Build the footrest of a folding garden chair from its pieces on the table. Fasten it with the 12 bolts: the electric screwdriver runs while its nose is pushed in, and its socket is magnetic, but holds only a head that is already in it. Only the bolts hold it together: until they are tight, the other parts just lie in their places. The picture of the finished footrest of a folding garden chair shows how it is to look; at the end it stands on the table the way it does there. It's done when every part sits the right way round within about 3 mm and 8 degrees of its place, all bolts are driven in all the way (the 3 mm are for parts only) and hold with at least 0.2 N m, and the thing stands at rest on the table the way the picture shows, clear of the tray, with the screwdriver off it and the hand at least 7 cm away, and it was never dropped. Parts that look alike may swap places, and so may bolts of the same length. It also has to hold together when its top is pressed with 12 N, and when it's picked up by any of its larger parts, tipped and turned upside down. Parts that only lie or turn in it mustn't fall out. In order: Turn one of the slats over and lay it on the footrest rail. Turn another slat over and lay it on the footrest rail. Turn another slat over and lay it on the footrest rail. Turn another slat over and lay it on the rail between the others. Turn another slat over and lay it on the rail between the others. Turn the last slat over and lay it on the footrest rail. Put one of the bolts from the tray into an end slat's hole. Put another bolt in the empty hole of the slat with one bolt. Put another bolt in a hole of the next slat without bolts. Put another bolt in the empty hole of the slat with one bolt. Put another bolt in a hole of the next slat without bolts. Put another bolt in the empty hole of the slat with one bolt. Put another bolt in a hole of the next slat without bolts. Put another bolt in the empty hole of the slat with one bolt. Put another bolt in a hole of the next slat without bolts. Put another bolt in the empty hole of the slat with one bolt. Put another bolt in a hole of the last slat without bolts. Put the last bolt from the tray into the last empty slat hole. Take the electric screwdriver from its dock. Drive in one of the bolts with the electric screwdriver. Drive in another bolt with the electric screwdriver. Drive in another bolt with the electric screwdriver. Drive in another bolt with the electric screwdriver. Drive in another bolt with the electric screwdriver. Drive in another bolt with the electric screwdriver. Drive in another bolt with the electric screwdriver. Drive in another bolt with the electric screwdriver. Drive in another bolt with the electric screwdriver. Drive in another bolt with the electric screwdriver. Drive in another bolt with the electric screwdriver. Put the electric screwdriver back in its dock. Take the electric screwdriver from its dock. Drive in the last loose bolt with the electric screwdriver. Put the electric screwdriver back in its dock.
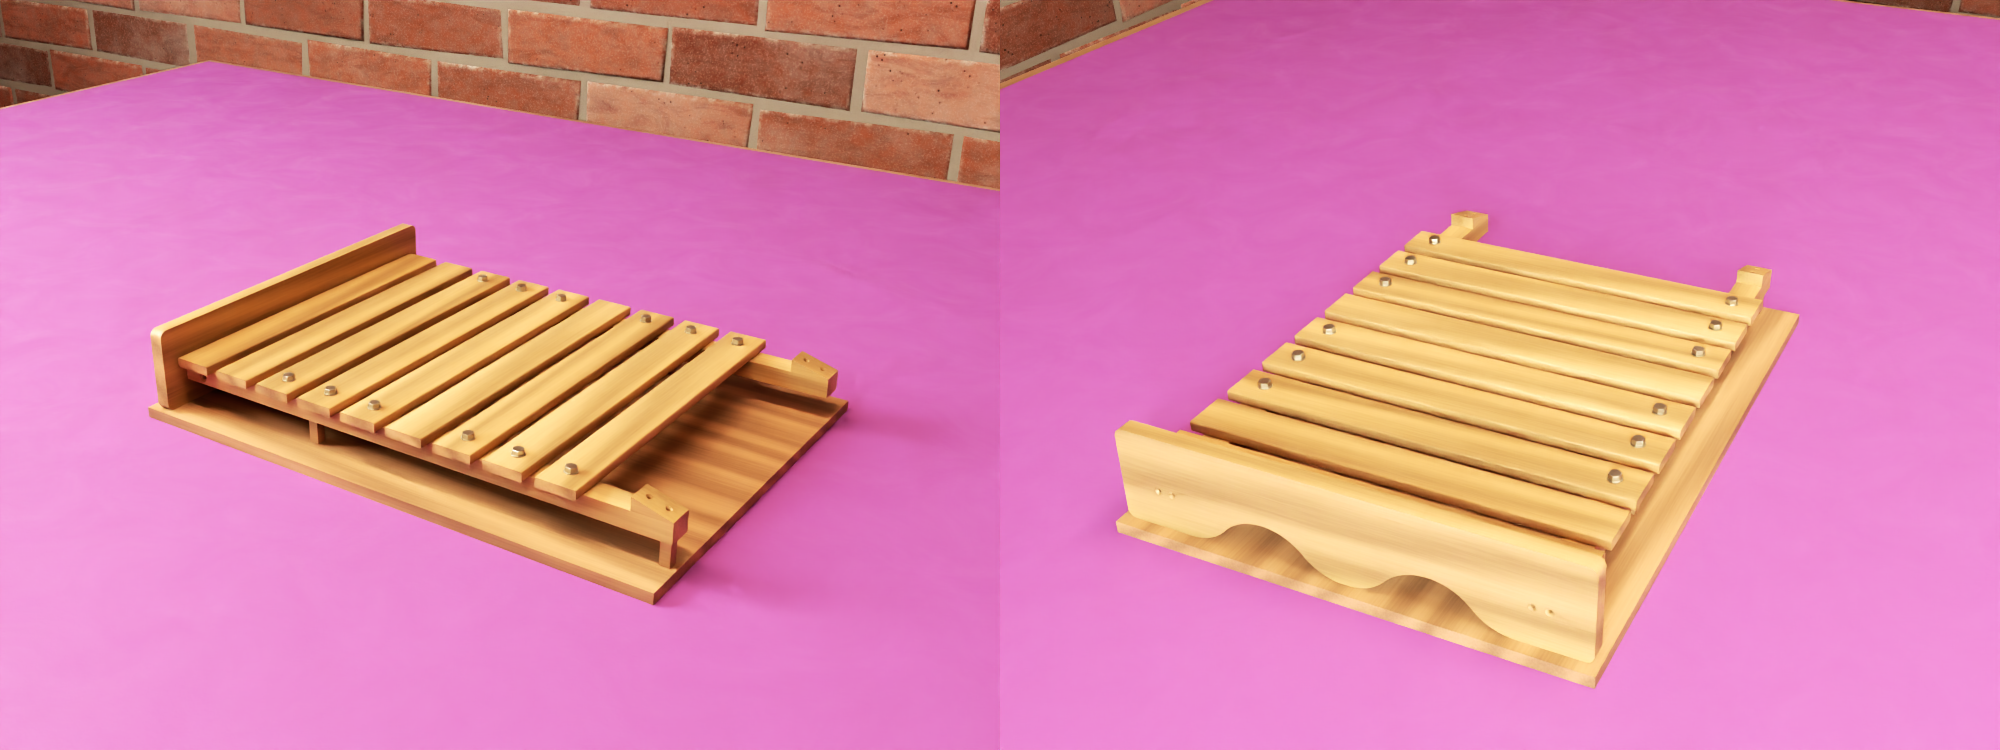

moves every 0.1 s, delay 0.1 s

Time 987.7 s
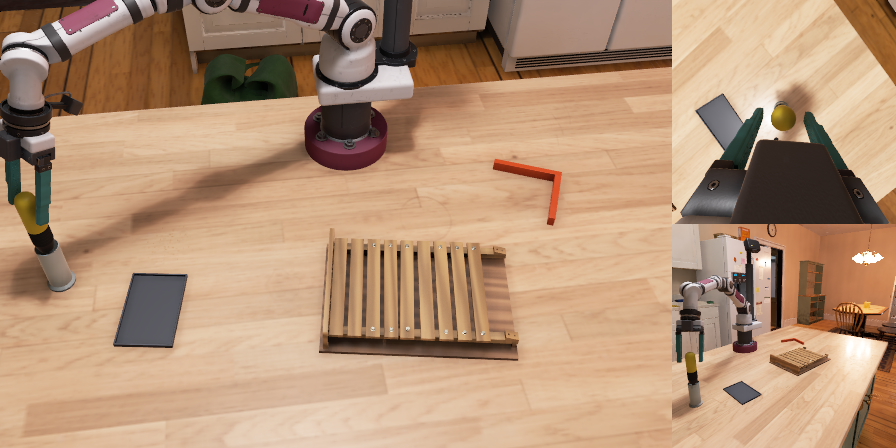C548 R379703444478594475422499563060

R500481500
R500487500
R500492499
hold
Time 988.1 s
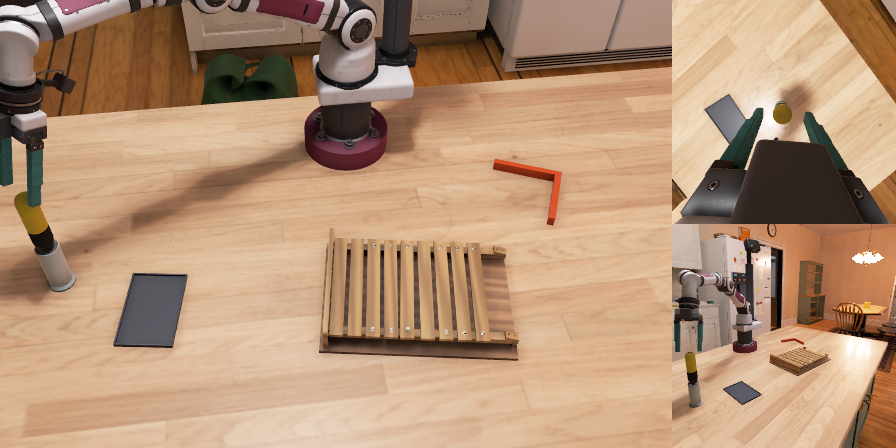C548 R379694444478594475422499563060

hold
hold
R500500500
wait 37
R500497500
R501493500
